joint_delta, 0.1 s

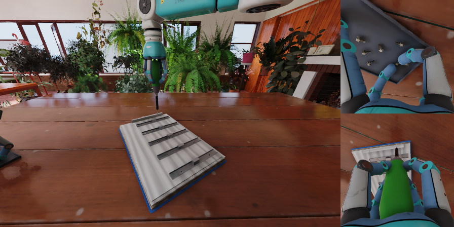R joints 94 34 -78 55 -84 90 -6, 604 -171 174, 1 -1 -100, -71 -71 0, 27, tips 0 -21 122, 20 0 122, 0 19 122, -21 0 122. L joints 78 55 -91 81 -87 66 -13, 527 301 2, 0 0 -100, 58 -81 0, 10, tips 0 12 111, 94 0 110, 0 -12 111, -93 0 111. Torso joints 380. Base. Head -24 25. Camera 162 -37 243, 83 -36 -42, -40 -92 0

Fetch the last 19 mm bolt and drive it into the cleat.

R499499500500499499500485t501530479i460504467m502458463r538504470 L500500500500500500500501t500500500i503500497m500500500r497500497 B500500500 E499500
